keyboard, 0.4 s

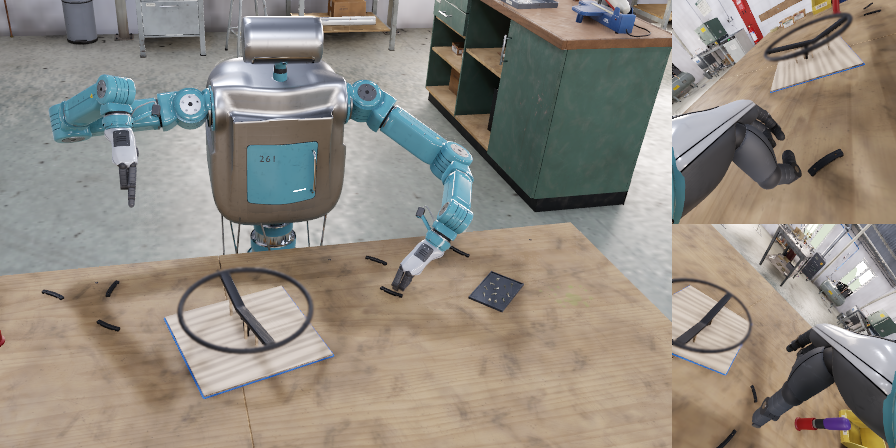R -423 770 1371, 0 100 0, 24 0 -97, 72, tips 15 -12 123, 15 105 124, 6 44 75. L 218 1036 1414, -22 96 17, 58 -1 81, 11, tips 18 -29 106, 18 -65 108, 6 -44 75. Base. Camera 1093, 3 52 85, 100 -5 0

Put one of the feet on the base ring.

L> d14 f23 w15 k1 e1 l1
